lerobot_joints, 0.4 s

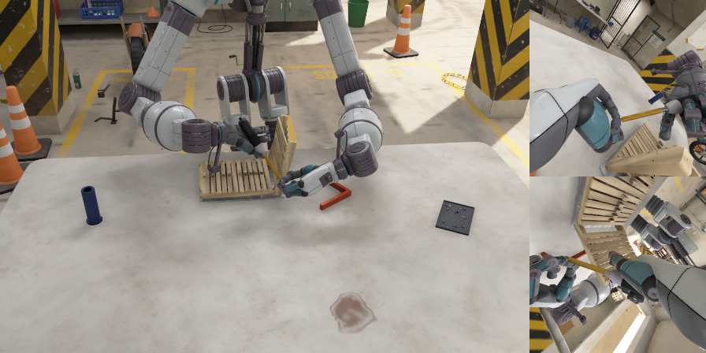R joints 13 36 -3 102 -63 93 -14, 515 -192 247, 39 92 12, -80 39 -46, 0, tips 84 118 98, 31 60 102, 7 50 88. L joints 40 7 -40 68 91 -72 0, 566 -200 104, -75 -55 -37, -63 76 14, 0, tips 25 -50 133, 28 -66 135, 9 -54 84. Torso joints 561. Base. Camera 1711 -815 966, -75 37 -54, 44 90 0
{"right_j1.pos": 13.1, "right_j2.pos": 36.1, "right_j3.pos": -3.2, "right_j4.pos": 102.1, "right_j5.pos": -63.0, "right_j6.pos": 92.6, "right_j7.pos": -14.4, "right_grip.pos": 0, "right_thumb_x.pos": 84.0, "right_thumb_y.pos": 117.6, "right_thumb_z.pos": 97.8, "right_index_x.pos": 31.5, "right_index_y.pos": 59.7, "right_index_z.pos": 101.5, "right_middle_x.pos": 7.4, "right_middle_y.pos": 50.1, "right_middle_z.pos": 88.1, "left_j1.pos": 40.2, "left_j2.pos": 6.8, "left_j3.pos": -39.9, "left_j4.pos": 67.7, "left_j5.pos": 91.1, "left_j6.pos": -71.9, "left_j7.pos": 0.3, "left_grip.pos": 0, "left_thumb_x.pos": 24.5, "left_thumb_y.pos": -50.1, "left_thumb_z.pos": 132.9, "left_index_x.pos": 28.1, "left_index_y.pos": -65.9, "left_index_z.pos": 135.4, "left_middle_x.pos": 8.5, "left_middle_y.pos": -54.1, "left_middle_z.pos": 84.3, "t1.pos": 560.7, "forward.pos": 0.0, "left.pos": 0.0, "turn_left.pos": 0.0}

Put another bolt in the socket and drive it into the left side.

{"right_j1.pos": 13.2, "right_j2.pos": 36.2, "right_j3.pos": -3.3, "right_j4.pos": 102.2, "right_j5.pos": -63.1, "right_j6.pos": 92.5, "right_j7.pos": -14.2, "right_grip.pos": 0, "right_thumb_x.pos": 83.3, "right_thumb_y.pos": 117.6, "right_thumb_z.pos": 98.3, "right_index_x.pos": 31.5, "right_index_y.pos": 58.1, "right_index_z.pos": 96.8, "right_middle_x.pos": 7.4, "right_middle_y.pos": 52.2, "right_middle_z.pos": 83.1, "left_j1.pos": 40.1, "left_j2.pos": 6.7, "left_j3.pos": -40.0, "left_j4.pos": 68.1, "left_j5.pos": 90.9, "left_j6.pos": -71.8, "left_j7.pos": 0.7, "left_grip.pos": 0, "left_thumb_x.pos": 25.2, "left_thumb_y.pos": -52.9, "left_thumb_z.pos": 131.4, "left_index_x.pos": 28.7, "left_index_y.pos": -63.7, "left_index_z.pos": 134.3, "left_middle_x.pos": 8.5, "left_middle_y.pos": -54.1, "left_middle_z.pos": 84.2, "t1.pos": 560.8, "forward.pos": 0.1, "left.pos": 0.0, "turn_left.pos": 0.0}
